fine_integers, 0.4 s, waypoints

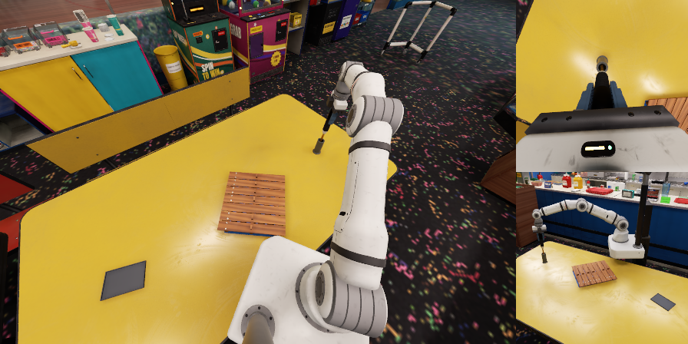R 776 113 238, 0 1 -100, -95 -30 -1, 29. Base. Head 22 55. Camera -9 178 785, 53 22 -82, 38 -92 0
77608,11328,23780,-25295,18475,10,2928,0,0,0,3908,9588

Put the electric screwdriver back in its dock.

77542,11349,19933,-25294,18524,62,0,-3,0,0,3898,9583
